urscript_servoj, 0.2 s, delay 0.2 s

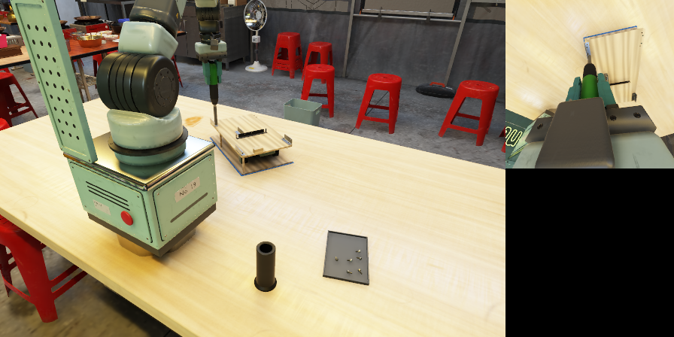R joints -13 38 15 95 -12 49 -25, 475 176 241, 0 0 -100, 84 -54 0, 30. Camera -430 -567 579, 72 46 -51, 54 -84 -1
servoj([-0.2236, 0.6588, 0.2641, 1.6498, -0.2119, 0.8588, -0.4295])
rq_move(174)

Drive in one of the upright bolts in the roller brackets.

servoj([-0.2247, 0.6630, 0.2622, 1.6562, -0.2149, 0.8451, -0.4279])
rq_move(254)
